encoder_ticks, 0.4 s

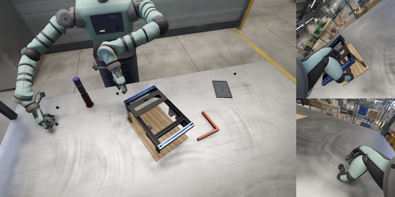R joints 35 62 -30 70 114 -47 9, 579 -389 21, 0 51 -86, 100 0 0, 16, tips 14 19 91, 14 59 91, 5 37 62. L joints 100 31 -84 90 91 -110 147, 573 17 175, 7 -3 -100, -89 -46 -5, 12, tips 15 -22 91, 14 -57 92, 6 -37 62. Torso joints 209. Base. Camera 1114 65 744, -63 10 -77, 20 98 -4
2442,2756,1708,2841,3343,1508,2152,16,14,19,91,14,59,91,5,37,62,3188,2405,1094,3076,3079,800,3717,12,15,-22,91,14,-57,92,6,-37,62,209,0,0,2048

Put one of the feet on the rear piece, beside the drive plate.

2430,2662,1808,2698,3552,1385,2023,17,14,19,91,14,59,91,5,36,62,3188,2405,1094,3077,3079,799,3718,12,15,-22,91,14,-57,92,6,-36,61,209,0,0,2048
